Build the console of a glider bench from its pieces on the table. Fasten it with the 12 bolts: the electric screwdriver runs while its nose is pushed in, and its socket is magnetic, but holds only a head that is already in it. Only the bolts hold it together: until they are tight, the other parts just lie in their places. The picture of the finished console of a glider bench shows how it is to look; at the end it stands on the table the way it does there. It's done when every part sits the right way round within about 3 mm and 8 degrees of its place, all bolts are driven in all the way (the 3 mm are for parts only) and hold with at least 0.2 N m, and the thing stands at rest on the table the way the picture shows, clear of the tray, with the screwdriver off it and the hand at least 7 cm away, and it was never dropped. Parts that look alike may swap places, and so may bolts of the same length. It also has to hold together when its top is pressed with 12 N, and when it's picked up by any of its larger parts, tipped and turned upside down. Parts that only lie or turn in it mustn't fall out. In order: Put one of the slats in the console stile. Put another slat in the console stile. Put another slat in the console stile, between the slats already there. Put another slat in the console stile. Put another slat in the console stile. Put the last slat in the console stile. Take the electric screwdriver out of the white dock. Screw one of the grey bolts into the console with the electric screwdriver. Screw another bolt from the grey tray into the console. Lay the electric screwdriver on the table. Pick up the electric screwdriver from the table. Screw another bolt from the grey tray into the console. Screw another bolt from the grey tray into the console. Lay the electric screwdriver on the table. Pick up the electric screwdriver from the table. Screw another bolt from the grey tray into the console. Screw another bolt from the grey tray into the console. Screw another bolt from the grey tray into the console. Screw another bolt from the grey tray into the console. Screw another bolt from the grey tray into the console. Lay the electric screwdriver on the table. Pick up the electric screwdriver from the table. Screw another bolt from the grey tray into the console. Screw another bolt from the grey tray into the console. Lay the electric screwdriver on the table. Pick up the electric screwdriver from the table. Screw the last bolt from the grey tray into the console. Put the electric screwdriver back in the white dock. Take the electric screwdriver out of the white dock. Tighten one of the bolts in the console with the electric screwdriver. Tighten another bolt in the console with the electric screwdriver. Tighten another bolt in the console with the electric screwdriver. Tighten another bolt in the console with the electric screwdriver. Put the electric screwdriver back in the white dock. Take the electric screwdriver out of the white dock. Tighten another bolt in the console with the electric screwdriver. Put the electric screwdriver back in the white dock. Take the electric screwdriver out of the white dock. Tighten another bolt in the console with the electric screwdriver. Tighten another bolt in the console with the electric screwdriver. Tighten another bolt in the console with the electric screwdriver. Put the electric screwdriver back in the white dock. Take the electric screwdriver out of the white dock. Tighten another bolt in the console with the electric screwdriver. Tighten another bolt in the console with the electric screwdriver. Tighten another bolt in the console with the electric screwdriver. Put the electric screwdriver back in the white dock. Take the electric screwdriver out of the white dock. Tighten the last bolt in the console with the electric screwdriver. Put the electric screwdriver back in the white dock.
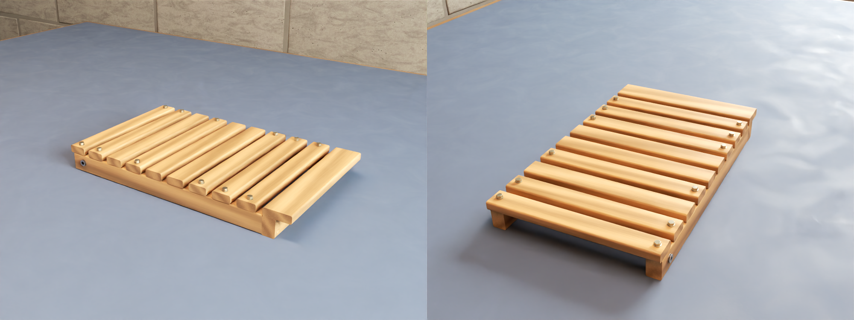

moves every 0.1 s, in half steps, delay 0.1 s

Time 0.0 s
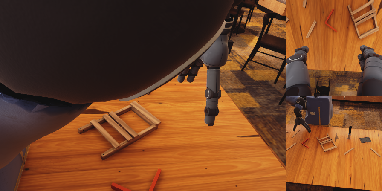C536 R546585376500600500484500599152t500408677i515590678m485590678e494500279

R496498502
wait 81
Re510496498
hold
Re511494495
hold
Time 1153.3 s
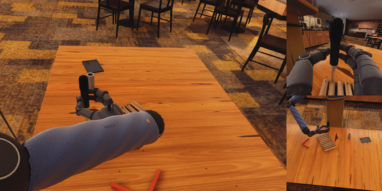C536 R460633426429499570570499571023t500478676i515524678m485524678e453569299

hold
hold
hold
hold
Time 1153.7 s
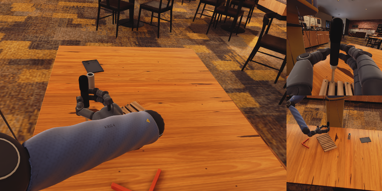C536 R460633426429499570570499571023t500478676i515524678m485524678e453569299

hold
hold
hold
hold
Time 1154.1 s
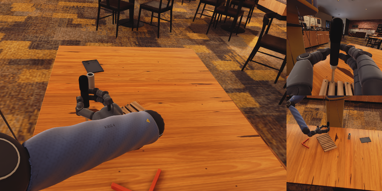C536 R460633426429499570570499571023t500478676i515524678m485524678e453569299

R496500500e507492501
R496498500e511486500
R497496499e512484497
R497494499
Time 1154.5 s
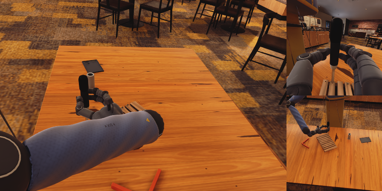C536 R460633426429499570570499571023t500478676i515524678m485524678e454567298

R496494500e506490498
hold
R496496502
hold
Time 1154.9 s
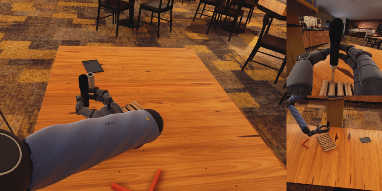C536 R460632425429500570570499571023t500478676i515524678m485524678e454566297

hold
hold
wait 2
R498496501
R503496503
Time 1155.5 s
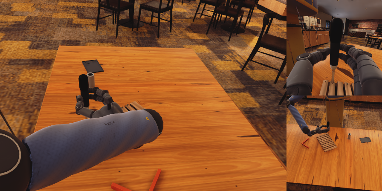C536 R461632425429500570570499571023t500478676i515524678m485524678e454566297

R506496504
R503498503
R498496501
R486496493
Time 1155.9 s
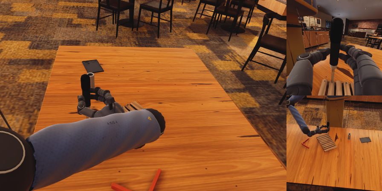C536 R462632426429500570570500571023t500478676i515524678m485524678e455566298

R480496489
R486496493
R496498500
R507498510
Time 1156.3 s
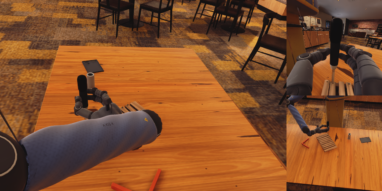C536 R460632424429500570570499571023t500478676i515524678m485524678e454565296

R511496515
R507496510
R497498503
R486496493
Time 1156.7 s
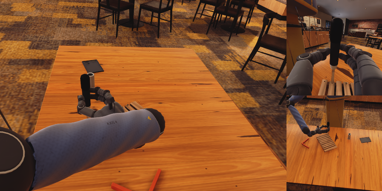C536 R462632426429500570570500571023t500478676i515524678m485524678e455566298

R481496486
R485496491
R496498502
R507498512
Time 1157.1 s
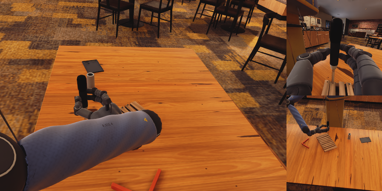C536 R459632424429500570570499571023t500478676i515524678m485524678e453565296

R512496517i500481493
hold
R496498502
R486498493
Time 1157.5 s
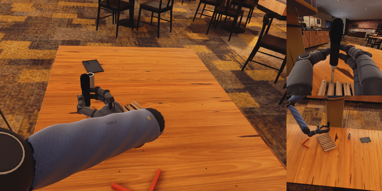C536 R461632426429500570570500571023t500478676i515524678m485524678e455566298

R480496489
R485496491
R496496500
R507496512
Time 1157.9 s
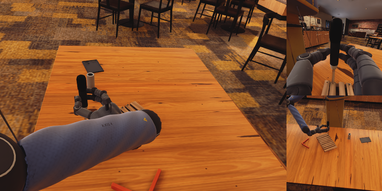C536 R459632425429500570570499571023t500478676i515524678m485524678e453565296

R512498517
R507496510
R496496502
R485496491
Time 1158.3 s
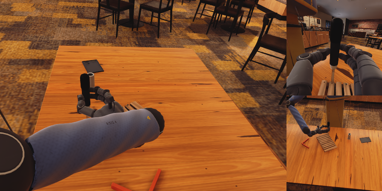C536 R461632427429500570570500571023t500478676i515524678m485524678e455567298

R479496487
hold
hold
R504498505
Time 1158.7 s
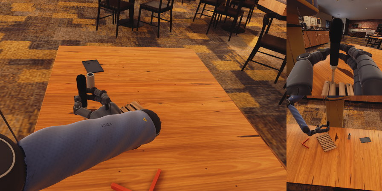C536 R459632425429500570570499571023t500478676i515524678m485524678e453566296

R509498505
hold
hold
hold
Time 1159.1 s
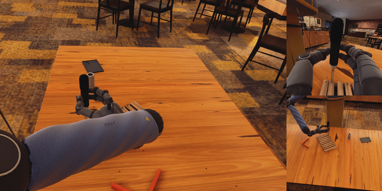C536 R460632425429500570570500571023t500478676i515524678m485524678e454566297

hold
Re476548515
hold
R496500502
R499504503e515492509
